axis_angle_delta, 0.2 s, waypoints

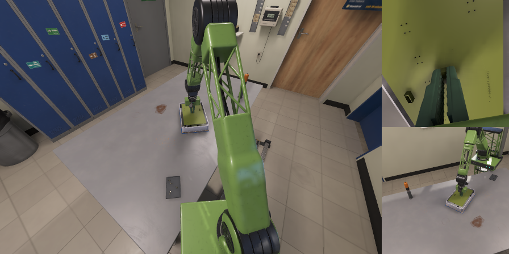R 834 120 64, 0 -1 -100, -6 100 -1, 7. Base. Head -4 46. Camera 20 189 745, 69 -5 -72, -7 -100 0

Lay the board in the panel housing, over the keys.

position: 0.1 0.0 -0.5; rotation: 0.02 -0.11 -0.99 0.8; gripper: 0.0
base: 0.0 -0.1 0.0
